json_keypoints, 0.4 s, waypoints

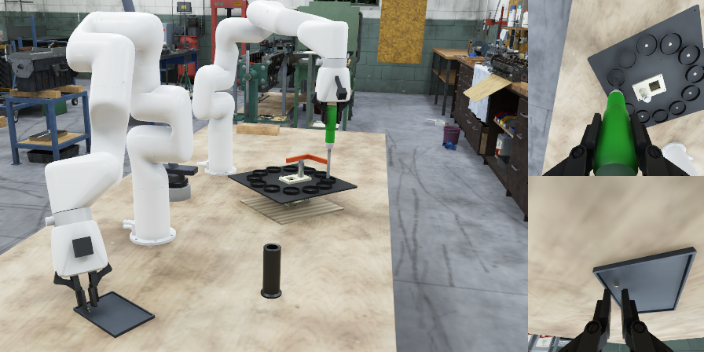R 89 -725 41, 29 -29 -91, 71 70 0, 12. L 507 37 301, 1 0 -100, -93 -37 -1, 34. Camera 630 -1581 596, -19 94 -29, 98 21 2
{"right": {"points": [54.6, -690.6, 150.5, 77.3, -736.9, 40.9, 100.3, -714.1, 40.9]}, "left": {"points": [506.4, 36.4, 421.1, 482.2, 27.1, 300.9, 532.3, 46.8, 301.3]}}

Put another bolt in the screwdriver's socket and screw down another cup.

{"right": {"points": [54.5, -690.6, 150.5, 77.3, -736.9, 41.0, 100.3, -714.1, 40.9]}, "left": {"points": [506.6, 36.4, 418.4, 498.2, 33.1, 298.3, 516.8, 40.4, 298.5]}}
